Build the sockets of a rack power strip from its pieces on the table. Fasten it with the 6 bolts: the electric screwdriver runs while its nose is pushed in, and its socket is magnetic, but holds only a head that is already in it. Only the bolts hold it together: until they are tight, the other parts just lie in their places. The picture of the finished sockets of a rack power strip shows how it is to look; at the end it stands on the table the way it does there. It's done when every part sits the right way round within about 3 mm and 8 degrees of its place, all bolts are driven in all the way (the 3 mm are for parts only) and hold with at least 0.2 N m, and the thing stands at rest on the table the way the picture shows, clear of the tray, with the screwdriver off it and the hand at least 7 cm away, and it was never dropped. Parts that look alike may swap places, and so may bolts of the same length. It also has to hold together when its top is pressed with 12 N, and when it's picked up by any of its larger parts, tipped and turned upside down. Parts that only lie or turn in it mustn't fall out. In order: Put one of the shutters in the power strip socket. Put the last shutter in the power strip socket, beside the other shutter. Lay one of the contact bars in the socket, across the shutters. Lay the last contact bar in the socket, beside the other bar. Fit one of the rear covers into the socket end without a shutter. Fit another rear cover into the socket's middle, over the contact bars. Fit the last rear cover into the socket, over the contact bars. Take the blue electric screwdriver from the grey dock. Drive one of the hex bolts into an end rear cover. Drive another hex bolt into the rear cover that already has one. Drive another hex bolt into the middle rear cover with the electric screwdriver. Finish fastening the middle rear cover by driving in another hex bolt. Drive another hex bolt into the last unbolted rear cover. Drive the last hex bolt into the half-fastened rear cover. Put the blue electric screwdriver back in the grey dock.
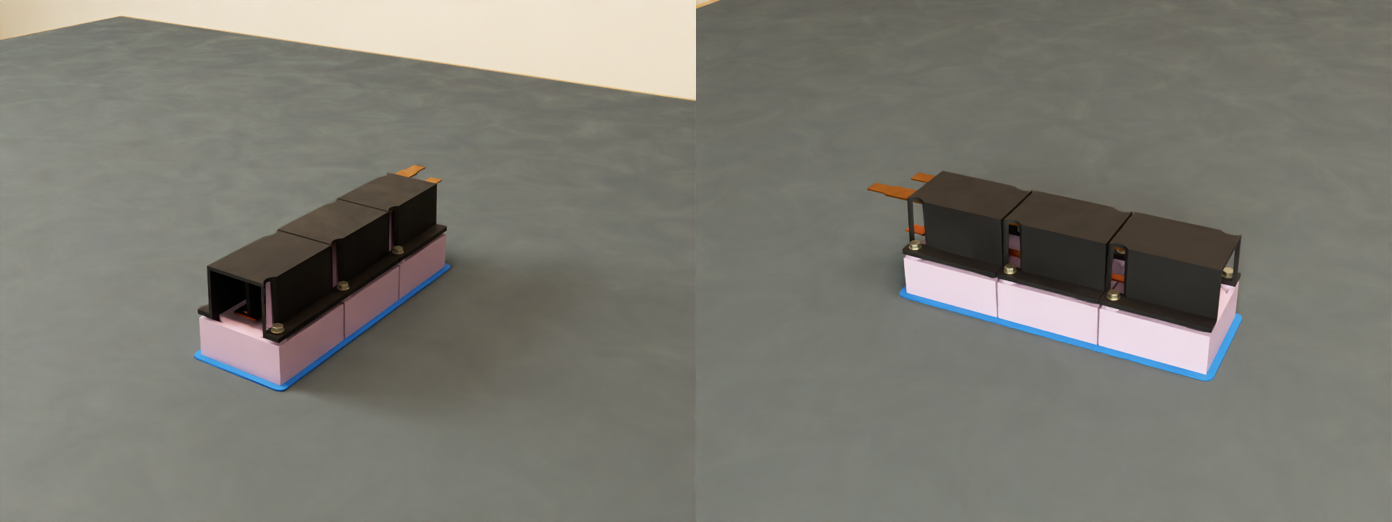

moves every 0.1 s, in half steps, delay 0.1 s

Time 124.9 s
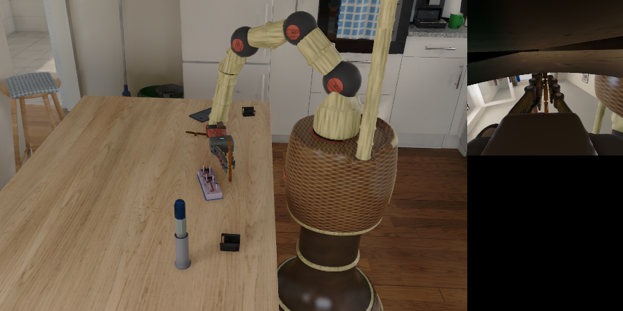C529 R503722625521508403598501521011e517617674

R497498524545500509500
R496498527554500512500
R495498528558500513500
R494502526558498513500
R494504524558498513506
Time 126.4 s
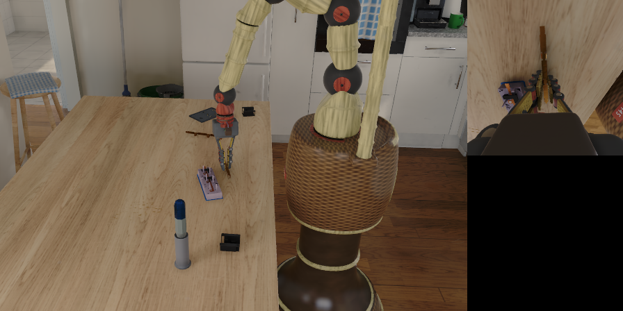C529 R499730640499600495597502523011e536563635

R502506499507500502511
hold
R503506500
hold
hold
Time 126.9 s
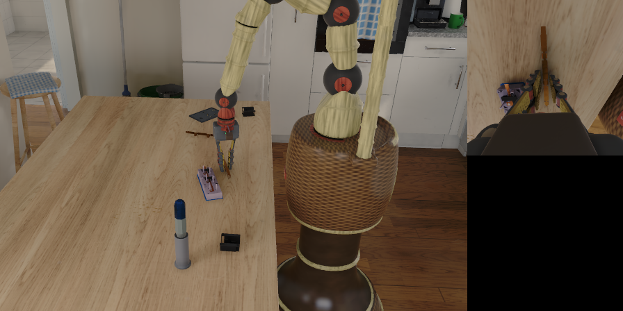C529 R499731640499600498597502523021e535563634

hold
hold
hold
hold
hold
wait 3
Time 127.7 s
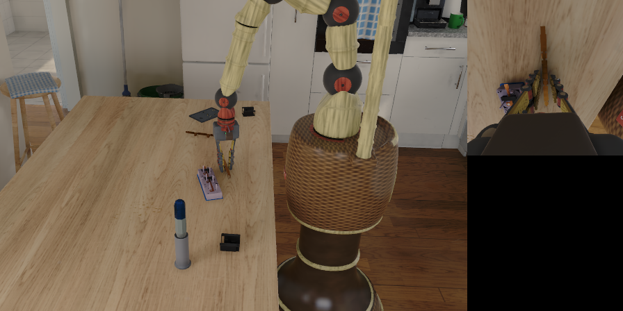C529 R499731640499600498597502523022e535563634

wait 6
R501492502
R501486502
R500476500
R500468500
R500462500500492500500
R501462502500484500505
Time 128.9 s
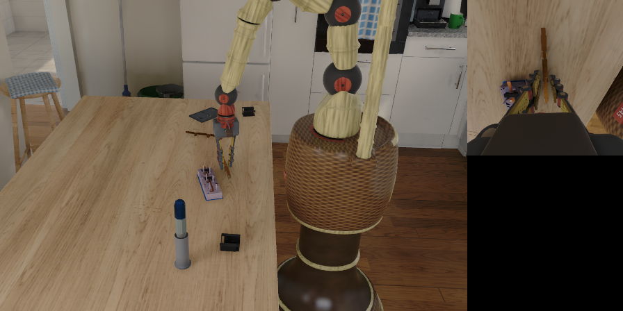C529 R499725640499600498597502525022e540559633

R501470502500468500500
R503480503500452500500
R501490502502434499500
R501496502500422500496
R501498502500416500500
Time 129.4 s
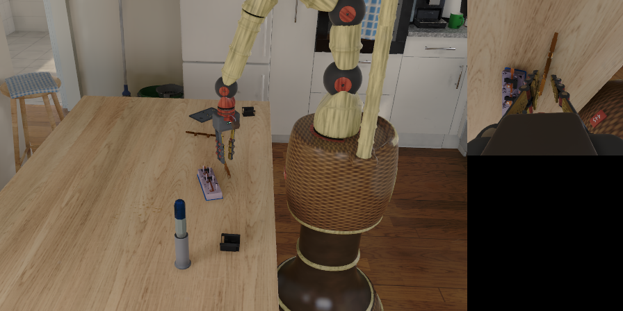C529 R499721641500600498578501562027e542556633

R501500502500416500500
R503500500500414500507
R503500500500414500500
R503500500500414500500
R503500500500414500500
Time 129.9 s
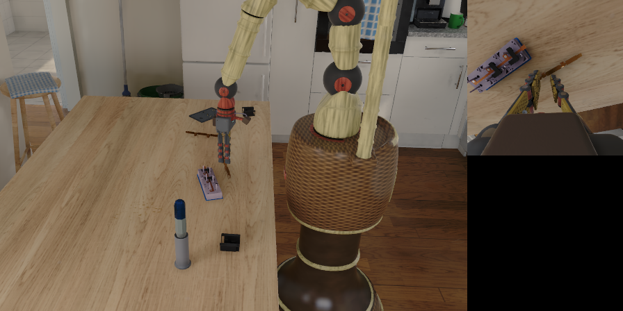C529 R498721640501600498511502599024e542556633

R503498500500416500500
R503498500500416500500
R501500502500414500500
R501500502500414500500
R500500500498414501500
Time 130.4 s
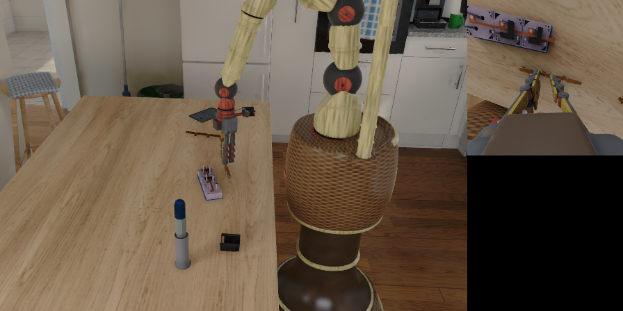C529 R497722639503600500437502578024e541557633

R502500499498414501500
R503502500500414500500
R503500500501414502500
R503500500500422500500
R503500500500434500500
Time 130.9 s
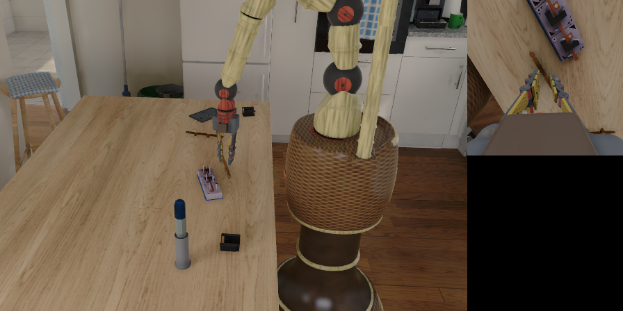C529 R497723638502600501400502510024e541557633

R501500502500450500500
R501498502498466501500
R501498502498482501500
hold
hold
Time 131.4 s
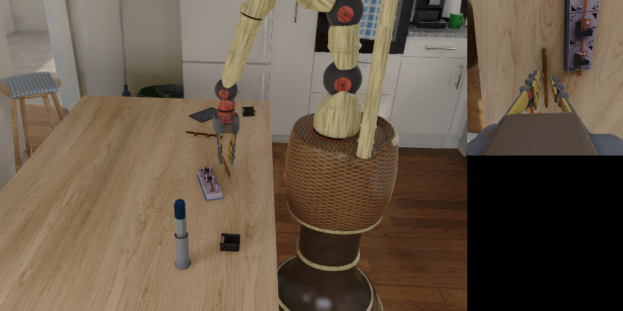C529 R498723638501600501403502475024e540558633

hold
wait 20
R501498502500500500494
R501500502
R501506504500502500500
R501512504500502500504
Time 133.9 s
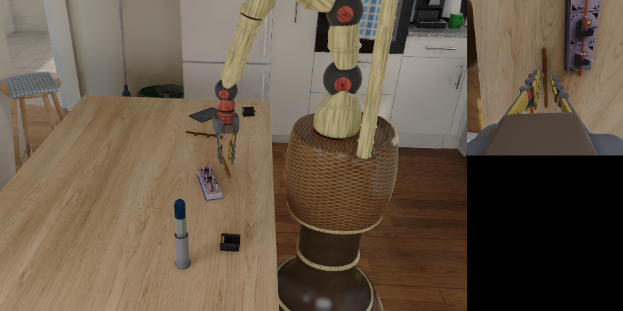C529 R498724638502600501403502476024e540558633

R501516504
R501514504503502500500
R501510504
R501506502
R503504500
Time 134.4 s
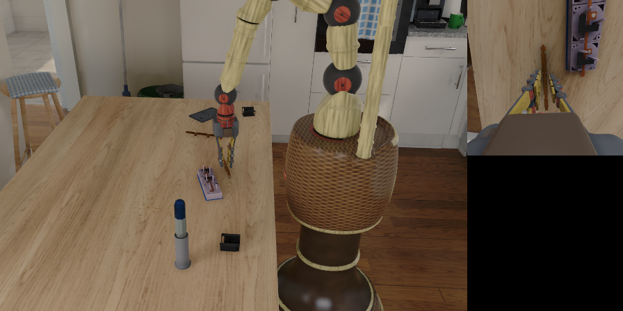C529 R497728639502600502403502478018e537561634

hold
hold
R501496502498500501490
hold
hold
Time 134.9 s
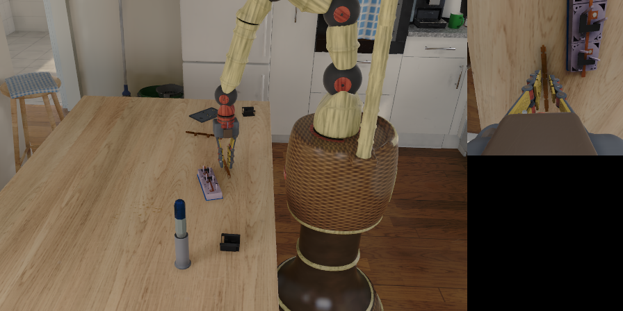C529 R497728639501600502403502477018e537561634

hold
hold
hold
R502498499500500500496
hold
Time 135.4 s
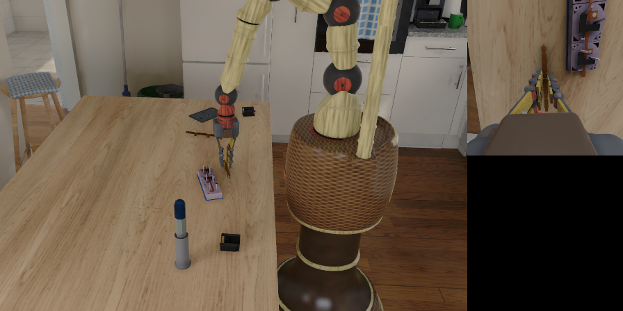C529 R497728639501600502403502478010e537561634

R503498500500500500496
hold
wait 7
R501494502
R500488500
R499478498
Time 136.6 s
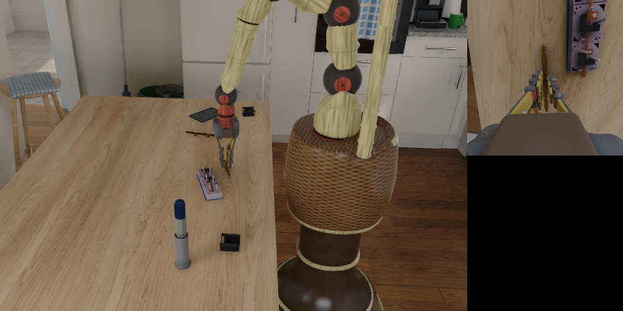C529 R497727639501600502403502478010e537561634

R499466496
R494456487500498500500
R487448475
R475448461499498498500
R469454448499498498500
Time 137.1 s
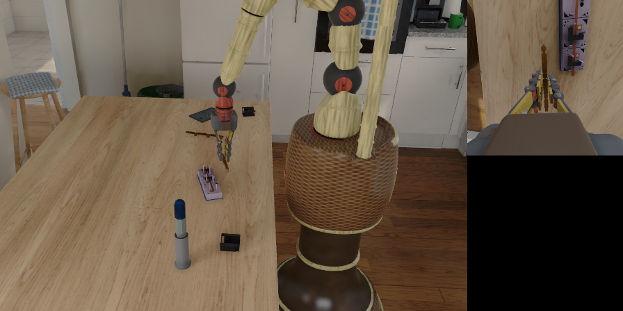C529 R494717633501600502403502476010e543554630

R460466437499496498500
R455482431
R456494435498496501500
R464502442
R474504457498498501500
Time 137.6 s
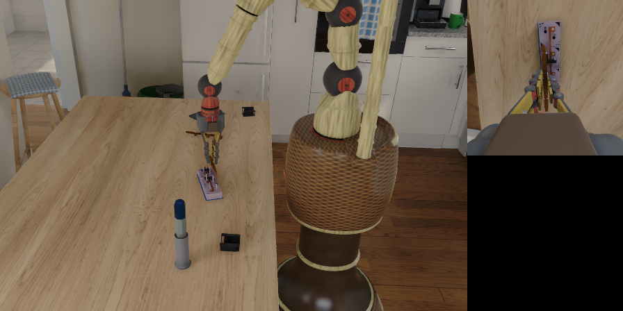C529 R483713616502600503404502474010e540554621

R484504472497498500500
R491500486
hold
R501498502
hold
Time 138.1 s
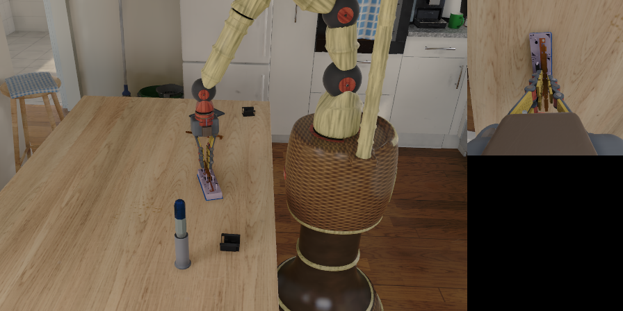C529 R480714612502600501404502473010e538556619

hold
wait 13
R501498502
R503502500
R503506500501500502500
R500510500
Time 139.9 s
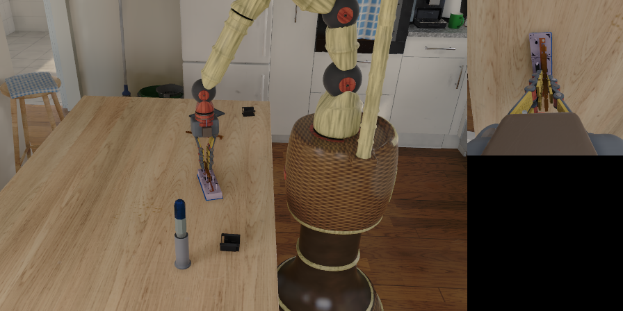C529 R480715612502600502404502473010e537556619

R501512502500500503500
R501512502
R501512502
R501510502
R501506502
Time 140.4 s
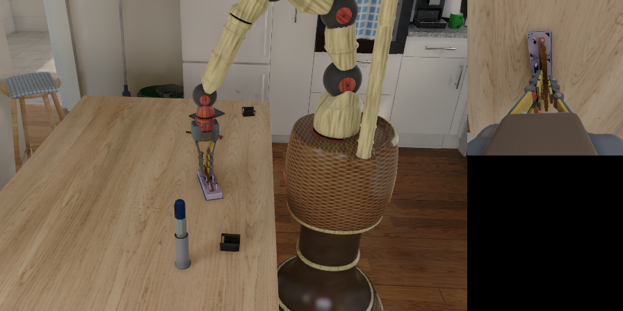C529 R480719612501600502404501473010e535559618

R501502502
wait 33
R503496503
hold
hold
hold
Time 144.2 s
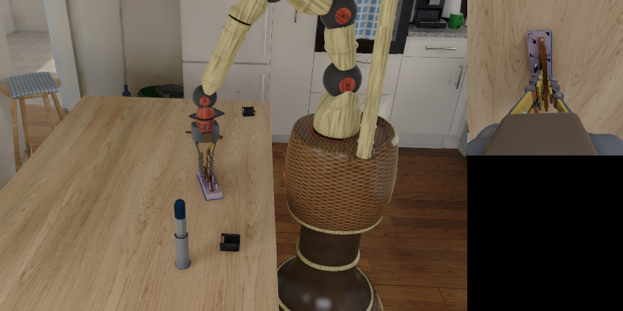C529 R480719612501600502404501473010e535559618

R501496502499498498500
hold
R501498502500500500500
hold
hold
hold
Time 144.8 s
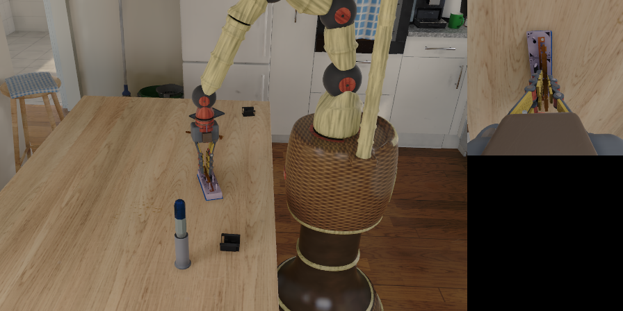C529 R480719612501600502404502472010e534559618

R501496502
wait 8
R501498502500500500514
R501498502500500500504
hold
hold
R504494502
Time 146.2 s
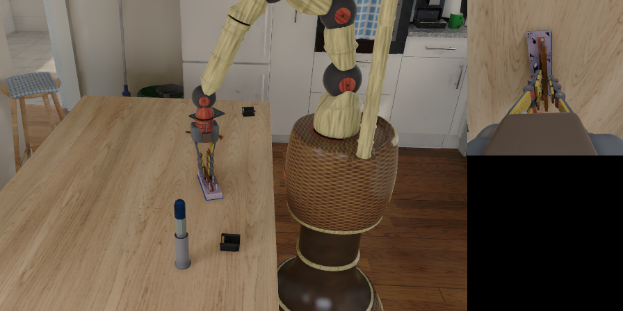C529 R480719612501600502404502472014e534559618

R503492503
R501488502
R500482500
R500478500
R503476500
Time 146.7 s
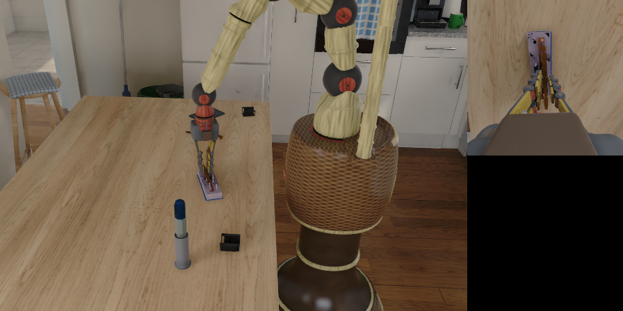C529 R480716612501600502404502472014e536557618

R504478502
R501482502
R500490503
hold
R501496502
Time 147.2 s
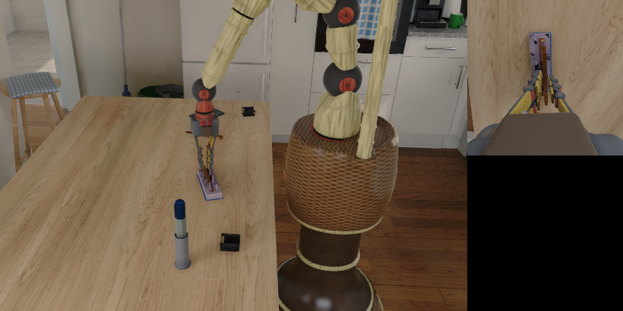C529 R480713612501600502404502472014e538555619

hold
hold
hold
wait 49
R501496507500504500510
R500494518500508500500
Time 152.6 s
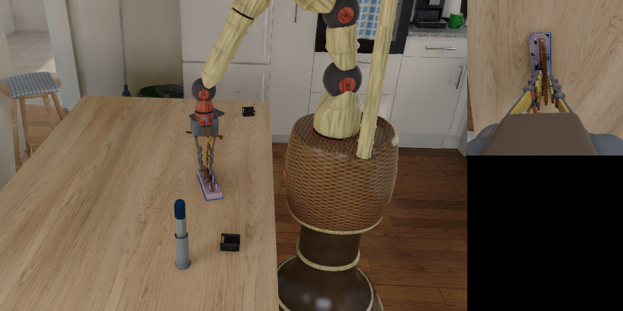C529 R480713612501600502404502473014e538555619

R497494534498518501500
R494492552498530501500
R493490569500540500500
R494488583500548500500
R494488592500554500500
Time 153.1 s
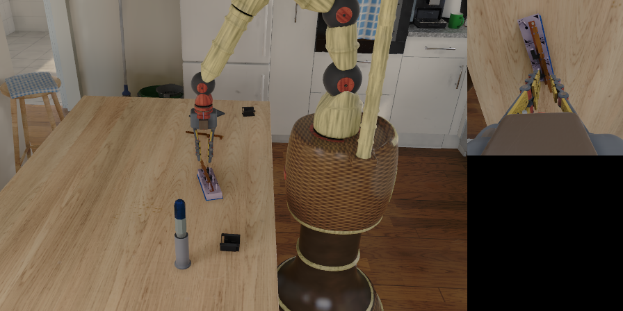C529 R478712627502600500400502503024e538555627

R493490597502556499500
R492494599502556499500
R490498597503556500500
R490500597503558500500
R493504595503556500500
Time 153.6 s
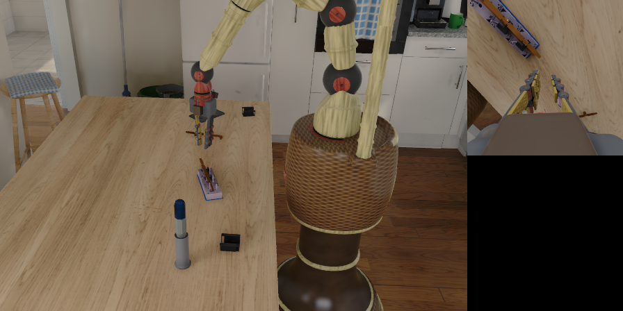C529 R475711656502600499418502557024e537556639

R495506596501556502500
R493510595501556502500
R491510594503556500500
R491510591502556499500
R491508591503556500500
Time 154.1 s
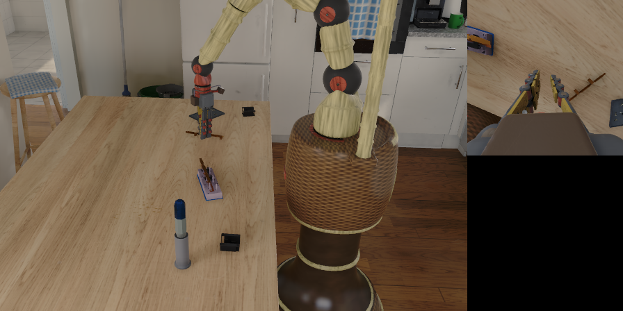C529 R472714682502600498457503590024e534562653

R492510590503554500500
R491514589503554500500
R490520587503554500500
R492522580503550500500
R494520570501544502500
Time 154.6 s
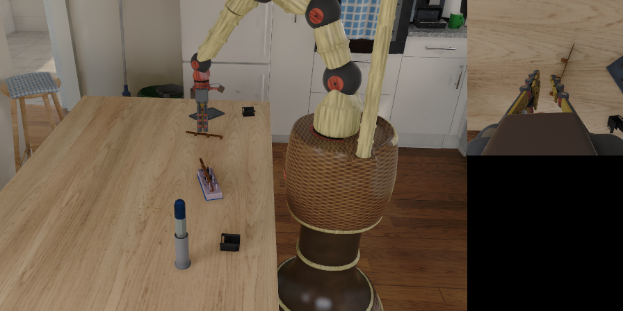C529 R470719704502600498500502600024e530570666

R497514555501536502500
R498510538503526500500
R500506521503514500500
hold
R502498499
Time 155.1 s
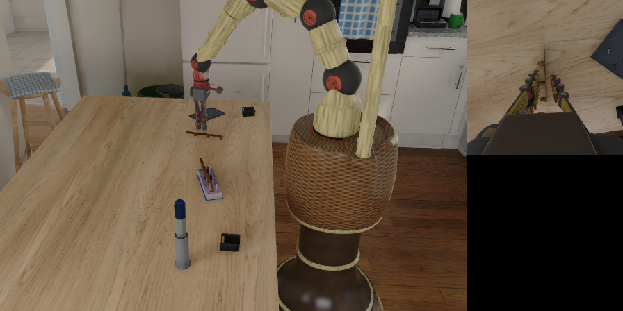C529 R469723714501600498520502598024e529575672

hold
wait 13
R502496499500500500486
R502502499
R503510497
R503518497
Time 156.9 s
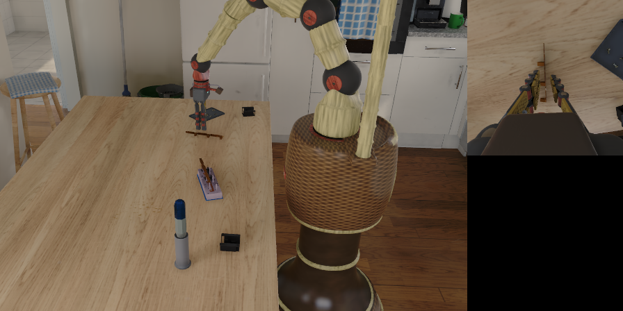C529 R469724714501600498520501598024e528576672

R503522497
R504524499498502501500
R503524500
R502516499
R500506497
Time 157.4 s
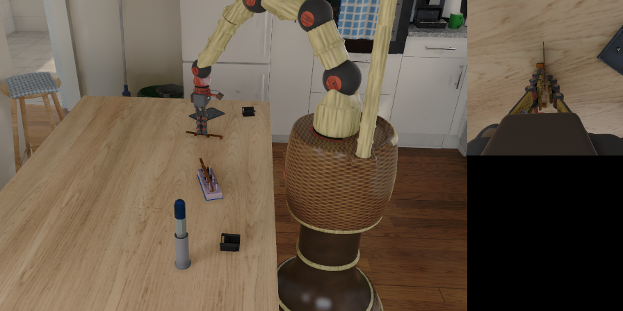C529 R470731714501600497521502598010e526580674

R500500497
R502498499
hold
R502496499500500500490
R502496499
hold
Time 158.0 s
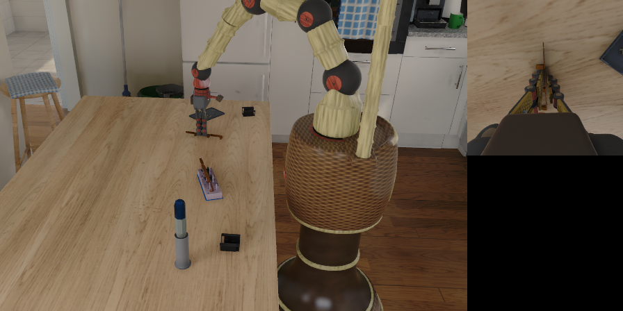C529 R470731714501600497521502598010e526581674

hold
hold
hold
hold
hold
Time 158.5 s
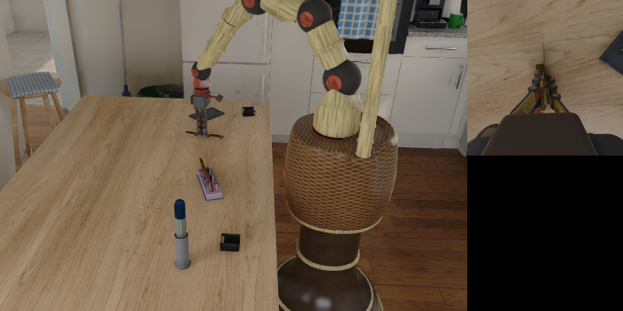C529 R470731714501600497521502598000e526581674

hold
hold
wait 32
R502490499
R502482499
R500474494504502499500
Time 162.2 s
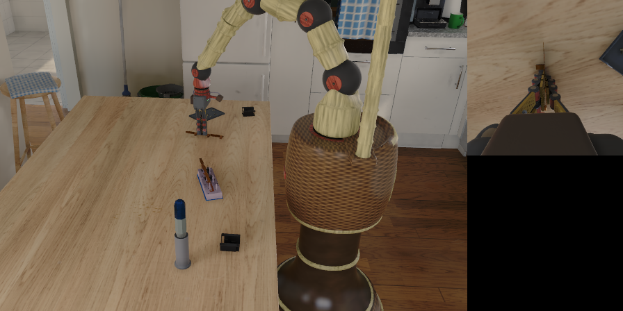C529 R469731714501600497521502598000e526580674

R501470486509504498500
R502466472517508496500
R506468458525512492500
R506472445534516487500
R505480435540520485500
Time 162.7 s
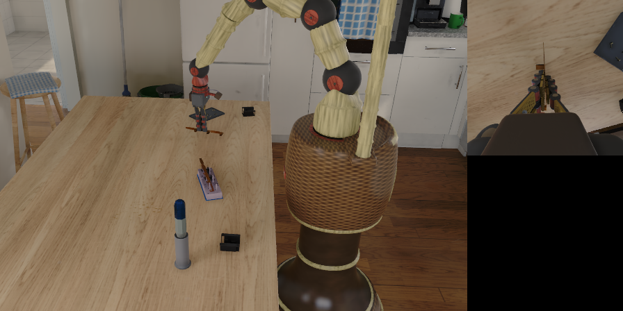C529 R470723707505599512528487595000e526573662

R502484431544520484500
R503488429544522481500
R505492428544522481500
R505498425544522478500
R504502424545524475500
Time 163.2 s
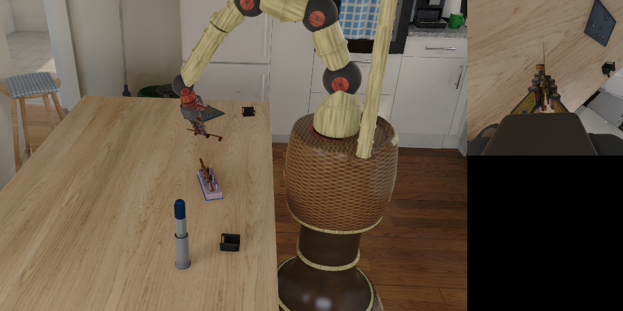C529 R471720689526585545539448576000e516580639

R502506425544524471500
R505508425542524469500
R508510425541524468500
R507512431537524469500
R505516441534522472500
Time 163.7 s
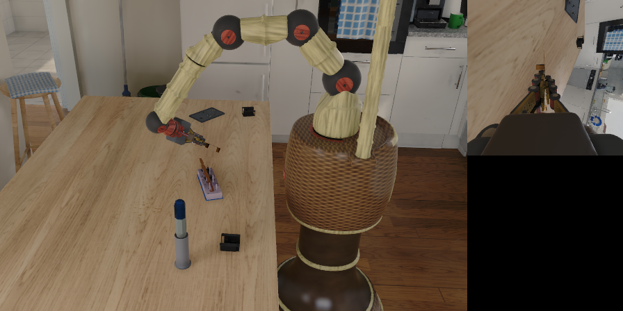C529 R472721669556553564533415541000e499608622

R505520456525516477500
R508522472516510484500
R508518488508506491500
R506514498
R506512500
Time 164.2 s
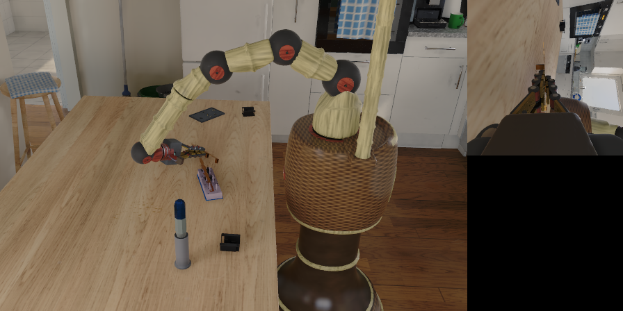C529 R472727661570532564523405522000e493627618

hold
R501502502
hold
hold
hold
